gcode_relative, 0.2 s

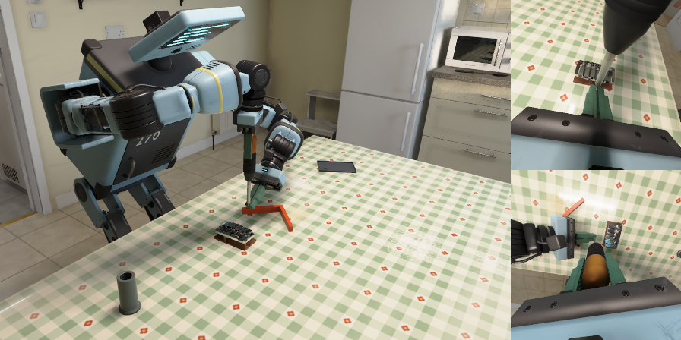R 492 -19 1008, 0 0 -100, 41 -91 0, 34. L 492 -6 839, 4 -80 -59, -100 -5 0, 2. Base. Camera 1109 -866 1429, -52 74 -41, 81 59 3

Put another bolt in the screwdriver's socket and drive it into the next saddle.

T1 G91 G1 X-0.7 Y-0.1 Z0.4 A-0.2 B0.1 C-8.2 S0.0
T2 G91 G1 X0.0 Y0.0 Z0.0 A0.0 B0.0 C0.0 S0.0
